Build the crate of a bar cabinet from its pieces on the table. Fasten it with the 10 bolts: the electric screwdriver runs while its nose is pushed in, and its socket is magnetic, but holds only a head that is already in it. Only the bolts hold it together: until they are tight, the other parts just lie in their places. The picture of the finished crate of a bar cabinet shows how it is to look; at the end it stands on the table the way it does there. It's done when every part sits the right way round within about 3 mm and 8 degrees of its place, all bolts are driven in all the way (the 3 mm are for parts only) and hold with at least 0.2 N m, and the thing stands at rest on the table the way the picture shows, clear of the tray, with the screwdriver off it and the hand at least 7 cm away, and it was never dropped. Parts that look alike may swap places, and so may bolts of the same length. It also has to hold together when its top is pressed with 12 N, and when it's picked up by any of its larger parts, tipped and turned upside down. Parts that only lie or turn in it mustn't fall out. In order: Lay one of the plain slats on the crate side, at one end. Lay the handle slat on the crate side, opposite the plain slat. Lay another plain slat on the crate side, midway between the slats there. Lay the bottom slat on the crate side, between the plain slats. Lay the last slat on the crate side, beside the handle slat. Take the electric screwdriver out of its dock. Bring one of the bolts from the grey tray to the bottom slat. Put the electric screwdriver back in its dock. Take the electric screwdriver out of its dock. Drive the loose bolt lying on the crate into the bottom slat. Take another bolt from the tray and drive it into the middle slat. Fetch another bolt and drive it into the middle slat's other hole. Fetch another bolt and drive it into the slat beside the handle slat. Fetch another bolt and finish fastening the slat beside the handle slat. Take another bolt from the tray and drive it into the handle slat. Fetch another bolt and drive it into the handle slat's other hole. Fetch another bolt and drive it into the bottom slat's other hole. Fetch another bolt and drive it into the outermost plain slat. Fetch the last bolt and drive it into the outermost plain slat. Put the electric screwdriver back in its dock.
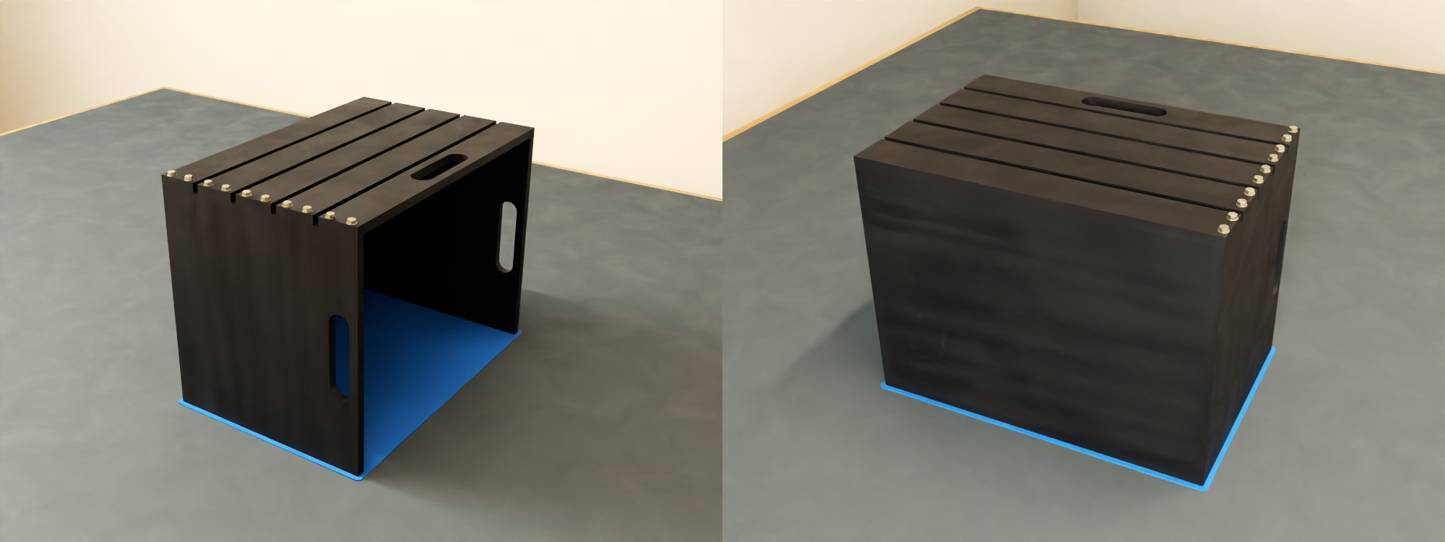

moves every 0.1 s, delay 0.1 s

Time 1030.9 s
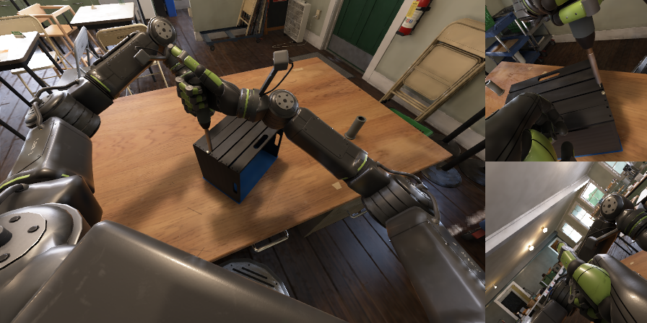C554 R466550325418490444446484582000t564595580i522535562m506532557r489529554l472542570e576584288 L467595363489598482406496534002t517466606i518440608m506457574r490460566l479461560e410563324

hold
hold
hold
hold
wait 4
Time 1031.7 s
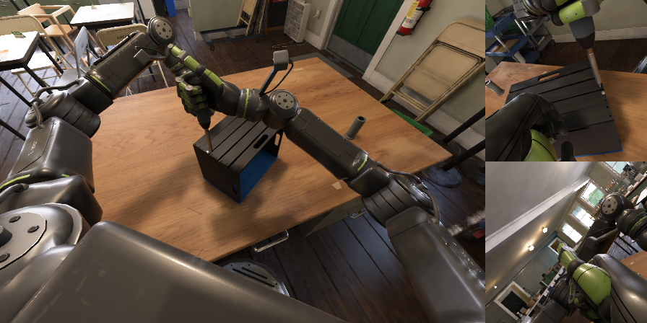C554 R466550325418490444446484582000t564595580i522535562m506532557r489529554l472542570e576584288 L467595363489598482406496535002t517466606i518440608m506457574r490460566l479461560e410563324

hold
hold
hold
hold
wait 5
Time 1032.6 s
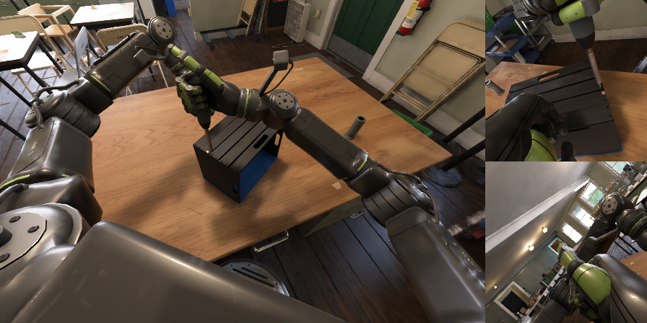C554 R466550325418490444446484582000t564595580i522535562m506532557r489529554l472542570e576584288 L467595363489598482406496535002t517466606i518440608m506457574r490460566l479461560e410563324

hold
hold
hold
hold
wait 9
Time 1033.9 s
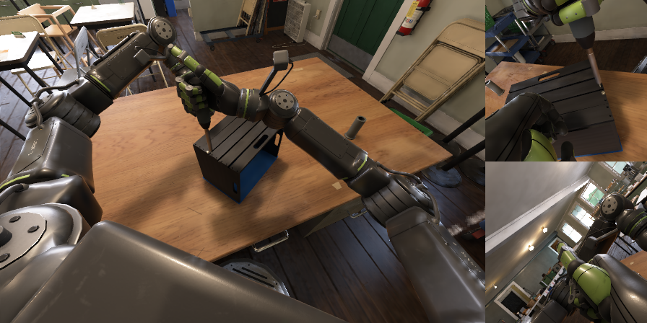C554 R466550325418490444446484582000t564595580i522535562m506532557r489529554l472542570e576584288 L467595363489598482406496535002t517466606i518440608m506457574r490460566l479461560e410563324

hold
hold
hold
hold
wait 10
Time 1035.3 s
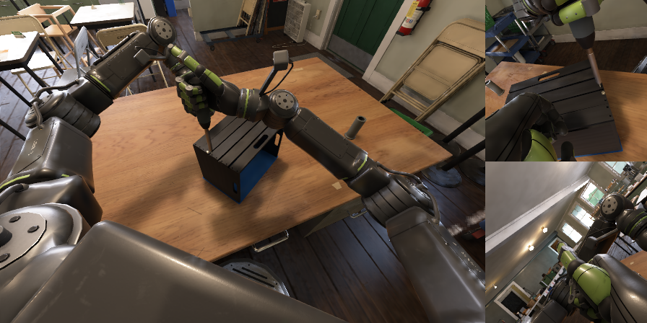C554 R466550325418490444446484582000t564595580i522535562m506532557r489529554l472542570e576584288 L467595363489598482406496535002t517466606i518440608m506457574r490460566l479461560e410563324

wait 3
R501498498
R502498496
R502499495
R502499495
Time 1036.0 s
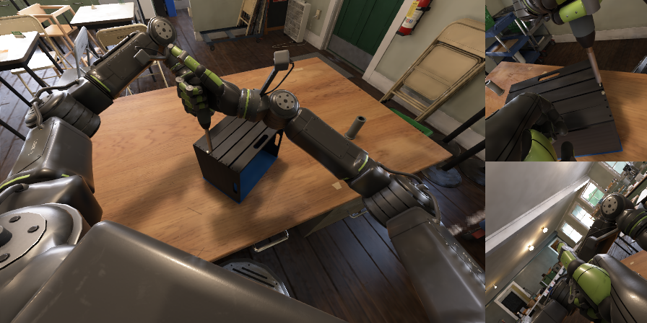C554 R467549325418490444446484582000t564595580i522535562m506532557r489529554l472542570e576584288 L467595363489598482406496535002t517466606i518440608m506457574r490460566l479461560e410563324

R502500496
hold
R501501498
hold
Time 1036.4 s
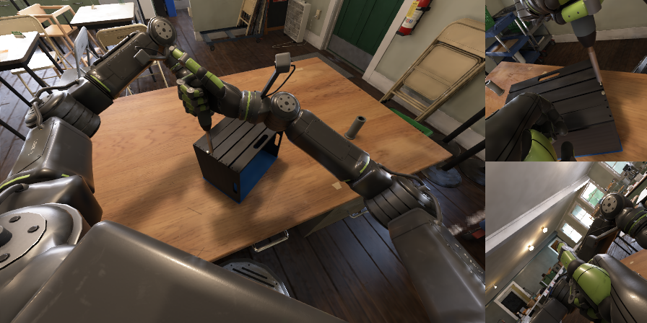C554 R467550324418490444446484582000t564595580i522535562m506532557r489529554l472542570e577585287 L467595363489598482406496535002t517466606i518440608m506457574r490460566l479461560e410563324

R501500499
hold
hold
hold
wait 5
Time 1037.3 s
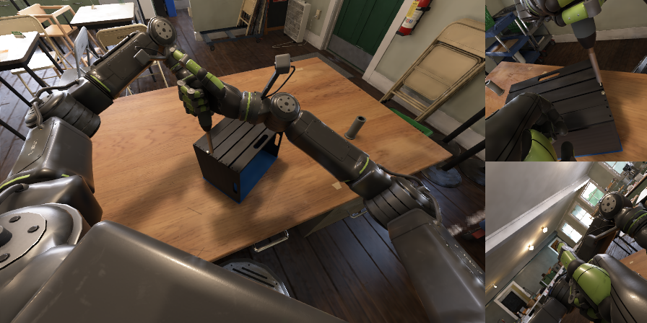C554 R467551324418490444446484582000t564595580i522535562m506532557r489529554l472542570e577585287 L467595363489598482406496535002t517466606i518440608m506457574r490460566l479461560e410563324

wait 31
R500499498
hold
R500499499
hold
R500499499
R500499499
R499499499
hold
R500498499
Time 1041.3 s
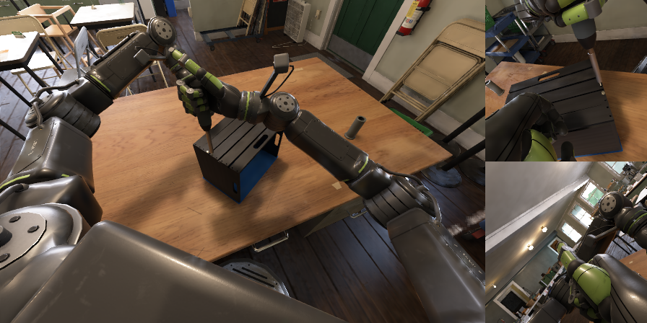C554 R466551324418490444446484582000t564595580i522535562m506532557r489529554l472542570e576585288 L467595363489598482406496534002t517466606i518440608m506457574r490460566l479461560e410563324

R500498500
R500498499
R502499497
hold
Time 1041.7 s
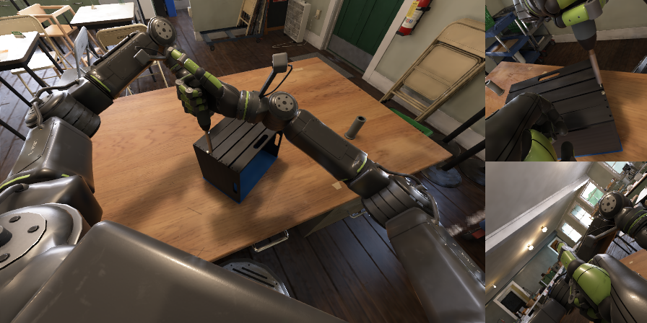C554 R466551325418490444446484582000t564595580i522535562m506532557r489529554l472542570e576585288 L467595363489598482406496535002t517466606i518440608m506457574r490460566l479461560e410563324

R502500498
hold
R501499498
hold
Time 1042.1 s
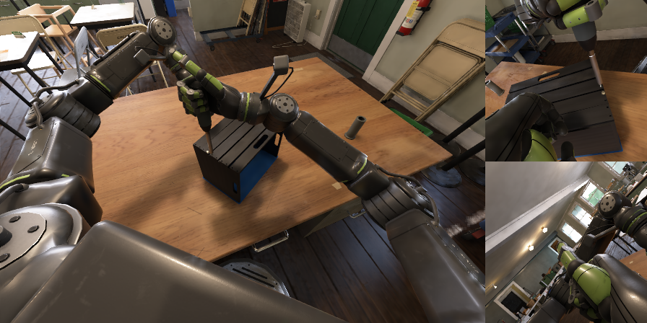C554 R467551325418490444446484582000t564595580i522535562m506532557r489529554l472542570e576586287 L467595363489598482406496535002t517466606i518440608m506457574r490460566l479461560e410563324

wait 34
R501499498
R501500498
hold
R501500498
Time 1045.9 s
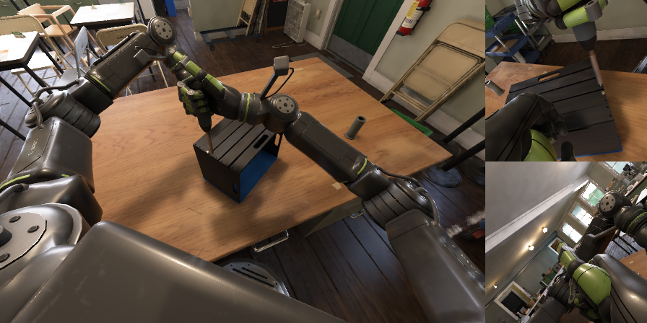C554 R467551324418490444446484582000t564595580i522535562m506532557r489529554l472542570e576586287 L467595363489598482406496535002t517466606i518440608m506457574r490460566l479461560e410563324

R501501498
R501501497
hold
R500499498
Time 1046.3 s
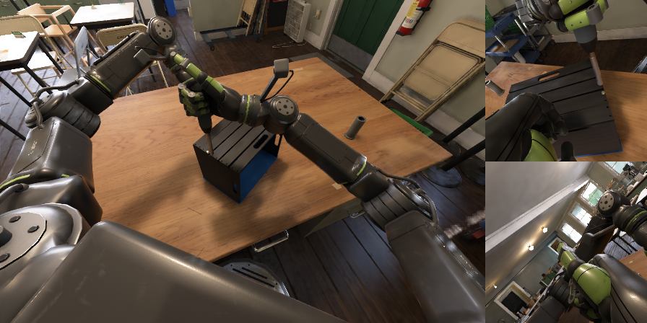C554 R467552324418490444446484582000t564595580i522535562m506532557r489529554l472542570e576587287 L467595363489598482406496535002t517466606i518440608m506457574r490460566l479461560e410563324

hold
hold
R501499498500500500500
hold
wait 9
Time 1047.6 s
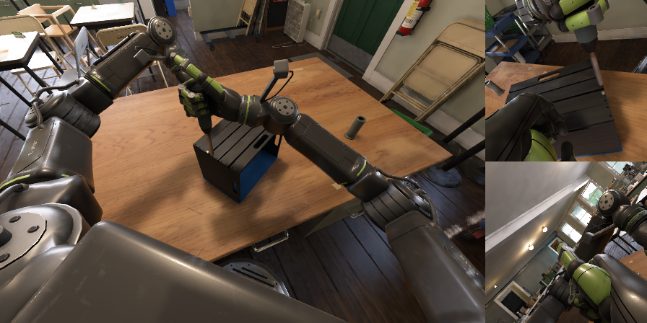C554 R467552324418490444446484582000t564595580i522535562m506532557r489529554l472542570e576587287 L467595363489598482406496535002t517466606i518440608m506457574r490460566l479461560e410563324

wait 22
R501501499
R502503499499500501500
R502505499
R502504499499500501500
R501503499
